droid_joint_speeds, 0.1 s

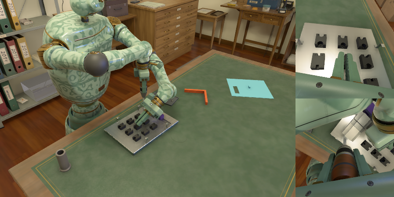R joints 113 15 -100 104 -113 98 22, 451 -17 147, 2 -2 -100, 57 -82 2, 38. L joints 81 -7 -87 41 -74 79 -112, 501 -168 48, -41 -71 -58, -87 50 0, 6. Torso joints 231. Base. Camera 930 -903 775, -38 73 -57, 89 45 -1

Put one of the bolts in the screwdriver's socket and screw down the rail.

[-0.01, 0.00, -0.01, -0.01, -0.01, -0.01, 0.00, 0.75, 0.00, 0.01, 0.00, 0.02, 0.00, -0.01, 0.01, 0.93, 0.000, 0.000, 0.000, 0.00]
